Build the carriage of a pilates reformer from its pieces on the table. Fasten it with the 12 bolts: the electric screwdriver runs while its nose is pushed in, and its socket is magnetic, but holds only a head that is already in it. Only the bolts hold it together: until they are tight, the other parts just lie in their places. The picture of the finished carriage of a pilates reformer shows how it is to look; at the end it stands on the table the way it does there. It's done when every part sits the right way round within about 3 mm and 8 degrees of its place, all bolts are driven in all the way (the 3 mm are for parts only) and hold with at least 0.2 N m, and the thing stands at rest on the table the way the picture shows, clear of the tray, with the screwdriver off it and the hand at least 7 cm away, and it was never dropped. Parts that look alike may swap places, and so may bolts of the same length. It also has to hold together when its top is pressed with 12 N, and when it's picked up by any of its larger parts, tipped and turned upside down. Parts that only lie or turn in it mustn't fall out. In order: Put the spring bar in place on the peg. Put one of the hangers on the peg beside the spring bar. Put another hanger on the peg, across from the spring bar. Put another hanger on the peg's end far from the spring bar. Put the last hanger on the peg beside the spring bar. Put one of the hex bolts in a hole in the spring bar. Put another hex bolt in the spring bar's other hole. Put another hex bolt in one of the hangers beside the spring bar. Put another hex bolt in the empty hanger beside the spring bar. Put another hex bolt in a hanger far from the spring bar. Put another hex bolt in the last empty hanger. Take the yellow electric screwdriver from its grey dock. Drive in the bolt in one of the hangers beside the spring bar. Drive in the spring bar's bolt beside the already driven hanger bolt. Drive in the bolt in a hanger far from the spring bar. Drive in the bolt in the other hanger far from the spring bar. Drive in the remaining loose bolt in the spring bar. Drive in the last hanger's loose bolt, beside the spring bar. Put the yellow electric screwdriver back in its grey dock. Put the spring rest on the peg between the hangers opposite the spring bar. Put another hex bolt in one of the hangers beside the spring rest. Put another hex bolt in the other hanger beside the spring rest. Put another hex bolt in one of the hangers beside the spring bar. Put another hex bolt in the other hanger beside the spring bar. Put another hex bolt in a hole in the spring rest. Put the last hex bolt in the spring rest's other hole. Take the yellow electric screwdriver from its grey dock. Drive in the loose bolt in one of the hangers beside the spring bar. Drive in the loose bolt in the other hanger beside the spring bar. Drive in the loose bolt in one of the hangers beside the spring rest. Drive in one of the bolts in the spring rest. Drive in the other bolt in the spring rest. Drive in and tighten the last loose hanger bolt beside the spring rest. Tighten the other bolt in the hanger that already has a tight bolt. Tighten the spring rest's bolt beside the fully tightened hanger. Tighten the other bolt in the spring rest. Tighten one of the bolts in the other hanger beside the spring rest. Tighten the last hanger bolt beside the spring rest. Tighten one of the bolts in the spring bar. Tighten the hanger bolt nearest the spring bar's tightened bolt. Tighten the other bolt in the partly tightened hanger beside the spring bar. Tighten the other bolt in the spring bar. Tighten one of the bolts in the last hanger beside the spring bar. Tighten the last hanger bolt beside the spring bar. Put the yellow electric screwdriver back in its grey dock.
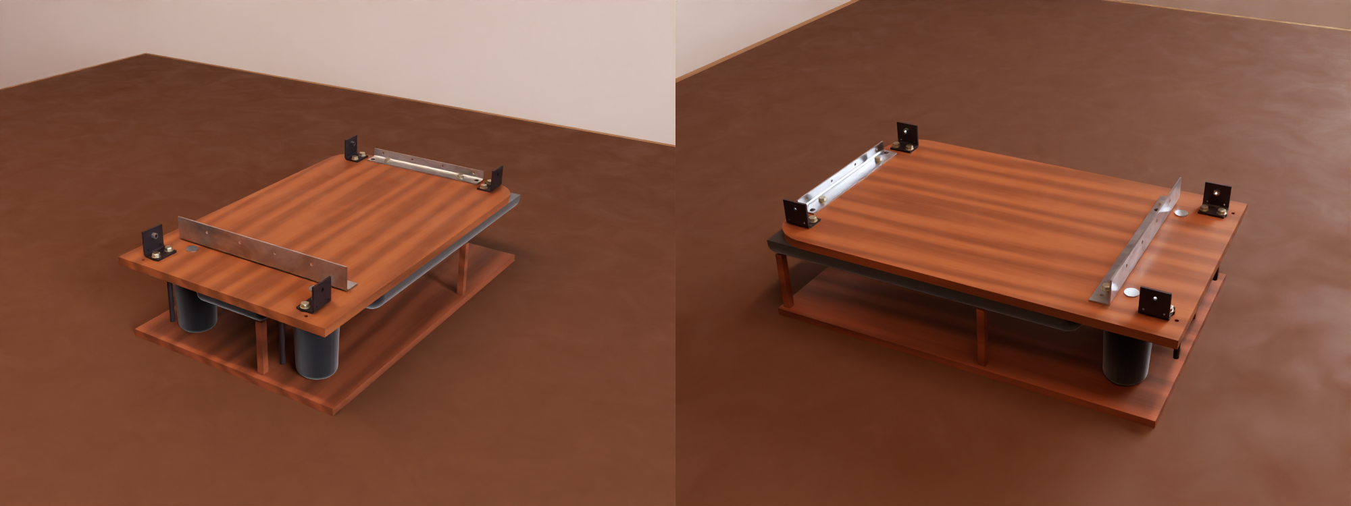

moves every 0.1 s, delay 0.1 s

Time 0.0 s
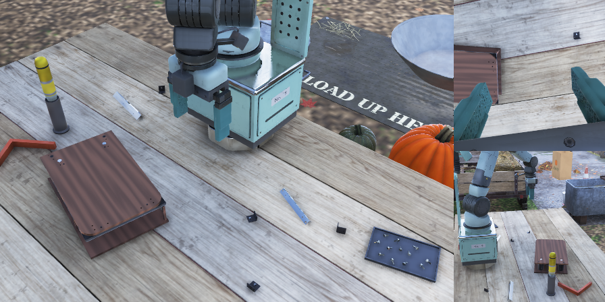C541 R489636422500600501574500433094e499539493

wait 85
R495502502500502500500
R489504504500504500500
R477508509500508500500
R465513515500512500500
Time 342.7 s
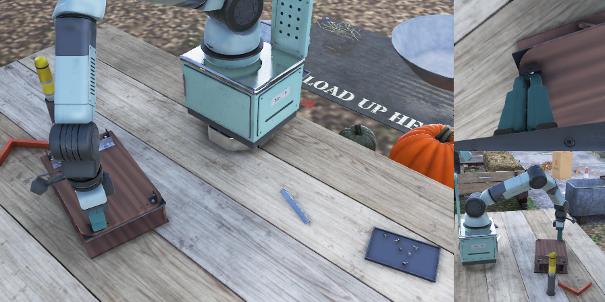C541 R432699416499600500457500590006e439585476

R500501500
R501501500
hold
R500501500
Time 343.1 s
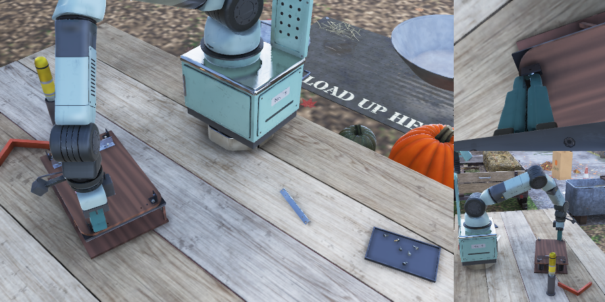C541 R432700416499600500457500590006e439585475

hold
hold
hold
hold
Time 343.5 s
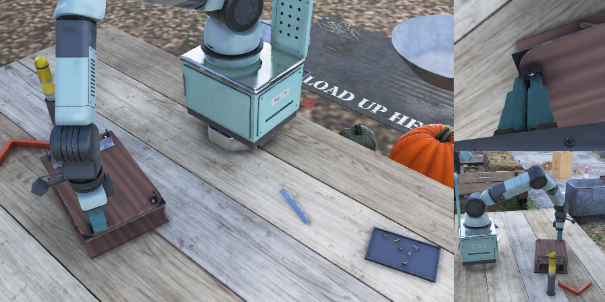C541 R432700416499600500457500590006e439585475

R500501500
hold
hold
hold
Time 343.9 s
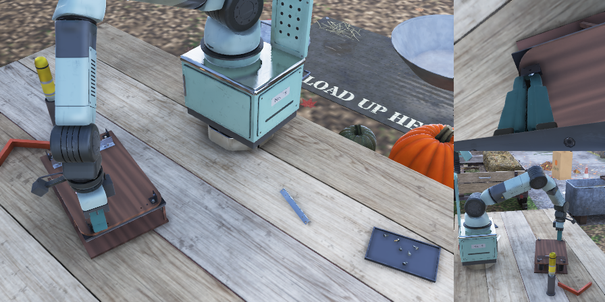C541 R432700416499600500457500590006e439585475

hold
Re503498498
hold
hold
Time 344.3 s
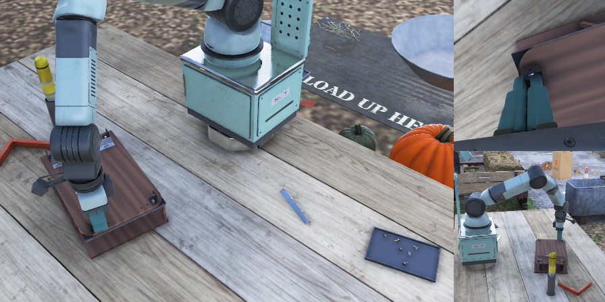C541 R432700416500600500457500590006e440585475

hold
hold
R500500500500500500514
R500500500500500500510
hold
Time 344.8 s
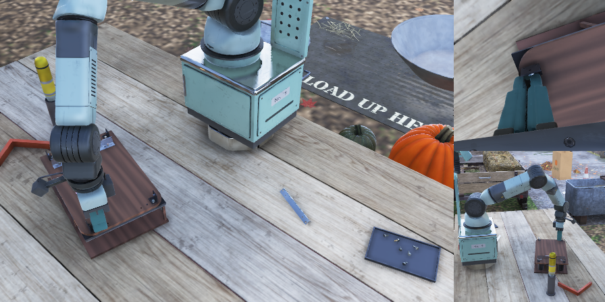C541 R432700416500600500457500590006e440585475

hold
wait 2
R500499500
R501498500
R503495501
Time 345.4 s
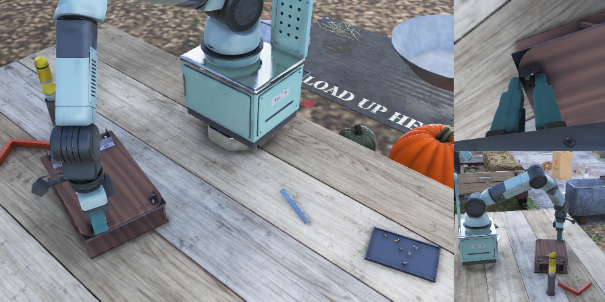C541 R432700416500600500457500590016e440585475

R506491502
R506489503
R505490503
R504493502
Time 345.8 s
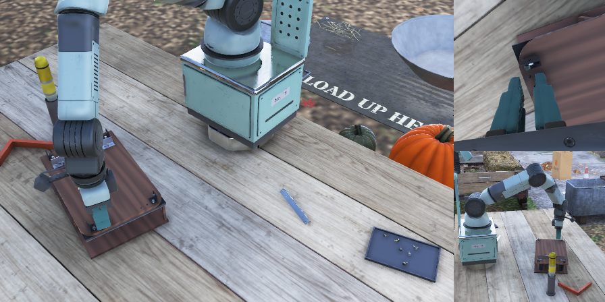C541 R434697417499600500457500590016e441582476

R502497501
hold
hold
hold
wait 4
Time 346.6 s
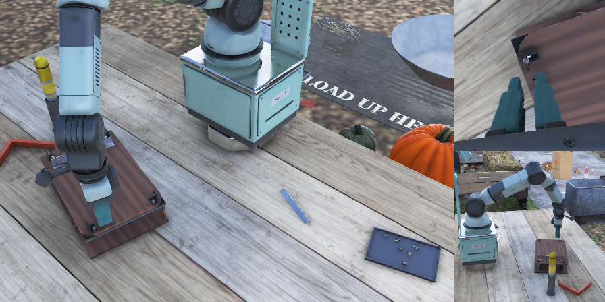C541 R435695418500600500457500590016e442580476

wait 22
R500499501500502500500
R499494504500507500500
R497488508500513500500
R494479515500524500500
R493473522500533500500
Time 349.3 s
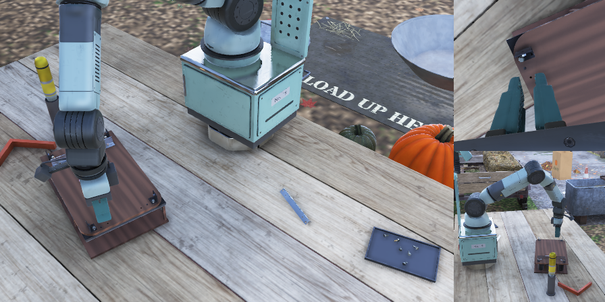C541 R434693419499600500465500594016e443578478

R490470527500539500500
R488474531500541500540
R487482535500541499540
R486488539500542499540
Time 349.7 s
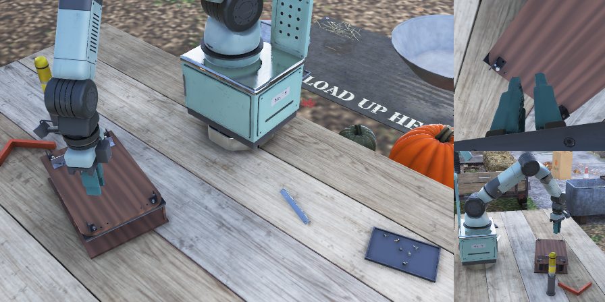C541 R431682429499600500516500599016e447566485

R485493541500541500533
R485494541501541500500
R485495541501541500500
R485495541500541500500
